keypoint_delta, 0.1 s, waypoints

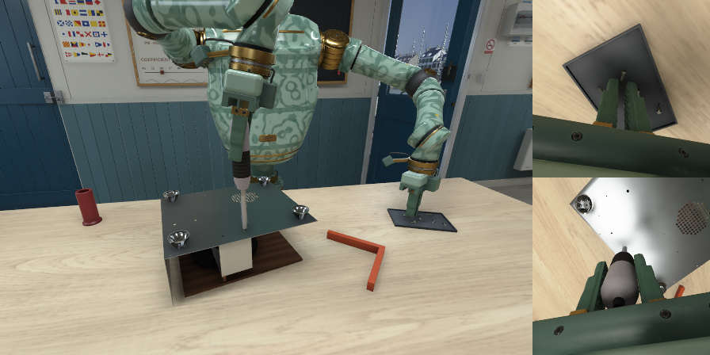R -48 103 406, -20 98 2, 10 0 99, 31. L 404 338 620, 0 100 1, 79 0 62, 9. Base. Camera 364, 0 35 94, 100 1 0

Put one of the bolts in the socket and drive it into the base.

R499501500502499511500499491 L500500500503500503496500497
